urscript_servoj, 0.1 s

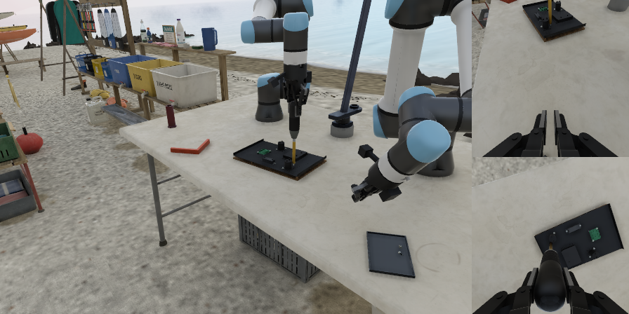R joints 43 20 81 101 90 58, 426 109 244, 0 0 -100, -26 -97 0, 36. L joints -33 16 112 98 66 33, 524 448 90, -16 -59 -79, -96 28 -2, 11. Camera 1263 898 590, -54 -73 -41, -79 61 -6
servoj([0.7559, 0.3517, 1.4189, 1.7653, 1.5717, 1.0178]) # right
rq_move(147) # right
servoj([-0.5813, 0.2827, 1.9515, 1.7074, 1.1488, 0.5811]) # left
rq_move(222) # left

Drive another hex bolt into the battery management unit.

servoj([0.7576, 0.3514, 1.4218, 1.7673, 1.5732, 1.0194]) # right
rq_move(193) # right
servoj([-0.5804, 0.2597, 1.9597, 1.8858, 1.2844, 0.6379]) # left
